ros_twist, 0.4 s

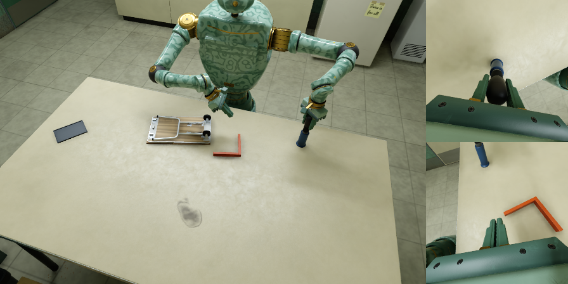R 469 83 881, 0 67 -74, 100 -1 0, 2. L 450 444 901, 1 -1 -100, -71 -70 0, 34. Base. Camera 1461 286 1854, -62 -18 -76, -28 96 1

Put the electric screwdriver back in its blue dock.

right_twist: {linear: {x: 0.000, y: 0.000, z: 0.000}, angular: {x: 0.00, y: 0.00, z: 0.00}}
right_gripper: {position: 0.006}
left_twist: {linear: {x: -0.001, y: -0.001, z: -0.005}, angular: {x: 0.00, y: 0.00, z: 0.00}}
left_gripper: {position: 0.052}
cmd_vel: {linear: {x: 0.000, y: 0.000}, angular: {z: 0.000}}
